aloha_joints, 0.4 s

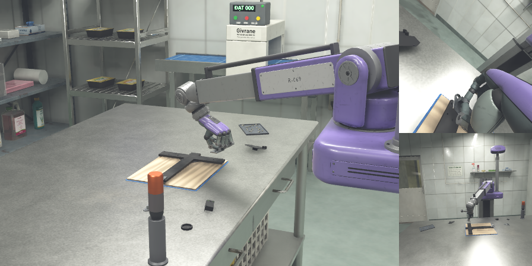R joints 29 76 257 -17 -109 151, 567 -355 49, -1 1 -100, -100 1 1, 0, tips 18 38 104, 20 56 103, 6 33 74, -8 29 67, -17 31 60. Torso joints 684. Base. Camera -71 1342 652, 37 -88 -28, -92 -39 -1
[0.499, 1.330, 0.257, -0.300, -1.905, 2.640, 0.00, 0.018, 0.038, 0.104, 0.020, 0.056, 0.103, 0.006, 0.033, 0.074, -0.008, 0.029, 0.067, -0.017, 0.031, 0.060, 0.684, 0.000, 0.000, 0.000]

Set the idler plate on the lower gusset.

[0.526, 1.301, 0.270, -0.271, -1.892, 2.703, 0.00, 0.018, 0.040, 0.102, 0.020, 0.053, 0.101, 0.006, 0.032, 0.074, -0.008, 0.029, 0.066, -0.016, 0.031, 0.061, 0.684, 0.000, 0.000, 0.000]
